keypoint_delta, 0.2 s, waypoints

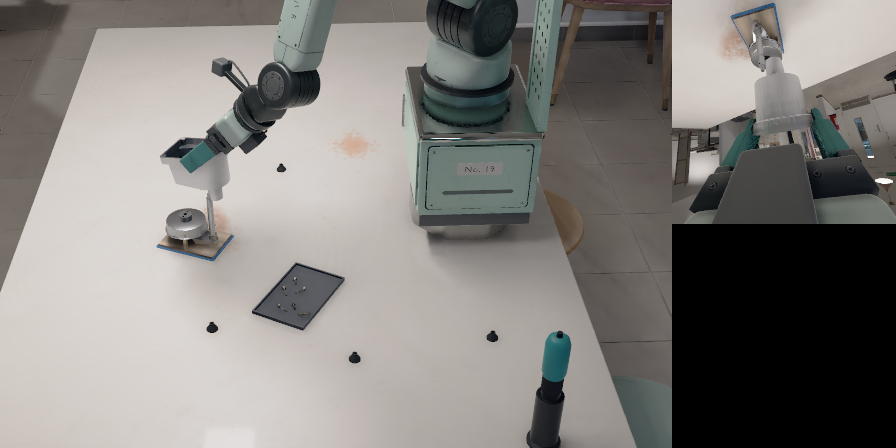R -226 879 1467, -67 69 28, -40 -2 -92, 74. Camera 1091, 0 57 82, 100 1 0

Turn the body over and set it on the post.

R506506518475474499487478516
